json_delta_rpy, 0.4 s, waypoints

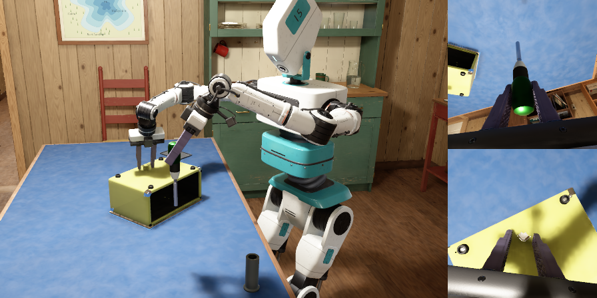R 533 -340 171, -9 -33 -94, -96 27 0, 41. L 660 112 366, 42 -35 -84, 63 77 0, 38. Base. Camera 1264 1229 829, -55 -77 -33, -82 57 1

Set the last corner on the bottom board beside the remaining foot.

{"right": {"position": {"x": -0.1, "y": -1.3, "z": -1.8}, "rotation": {"roll": 0.0, "pitch": -0.2, "yaw": 1.0}, "grip": 0.28}, "left": {"position": {"x": -0.3, "y": -0.1, "z": 0.9}, "grip": 0.00}}
